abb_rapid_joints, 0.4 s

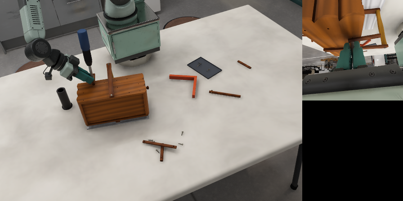R joints 85 54 43 105 -2 58 -130, 309 -277 187, 13 64 -75, -99 13 -6, 10. Camera 1240 -337 920, -67 22 -70, 39 92 -8
MoveAbsJ [85.1,53.9,43.0,104.7,-2.0,57.9,-130.2], vmax, fine, tool0;
g_MoveTo 10.1;

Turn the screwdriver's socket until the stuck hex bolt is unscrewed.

MoveAbsJ [79.7,56.8,43.4,97.9,-8.4,68.0,-136.2], vmax, fine, tool0;
g_MoveTo 0.0;
